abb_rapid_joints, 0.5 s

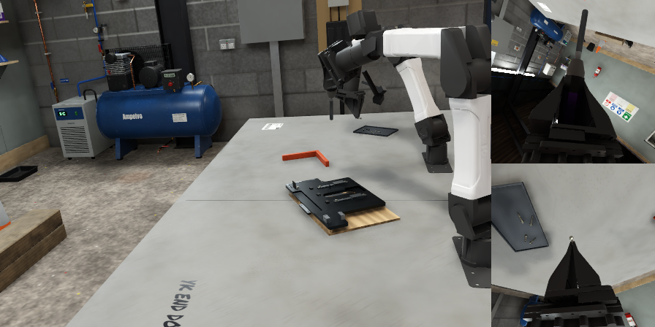R joints -50 28 75 72 81 -26, 305 -584 92, 17 4 -98, 40 91 11, 2. L joints 54 5 87 18 99 22, 368 -101 304, 68 -66 -32, 59 75 -30, 30. Camera 276 1222 540, 25 -91 -32, -97 -23 -10
T_ROB_R: MoveAbsJ [-50.5,28.0,75.4,72.3,80.9,-25.8], vmax, fine, tool0;
T_ROB_R: g_MoveTo 1.8;
T_ROB_L: MoveAbsJ [53.7,4.6,86.6,17.9,99.0,21.6], vmax, fine, tool0;
T_ROB_L: g_MoveTo 29.7;

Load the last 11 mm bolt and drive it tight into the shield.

T_ROB_R: MoveAbsJ [-42.7,16.3,85.2,72.3,72.3,2.2], vmax, fine, tool0;
T_ROB_R: g_MoveTo 0.0;
T_ROB_L: MoveAbsJ [60.6,0.0,92.8,7.6,104.4,32.3], vmax, fine, tool0;
T_ROB_L: g_MoveTo 19.7;
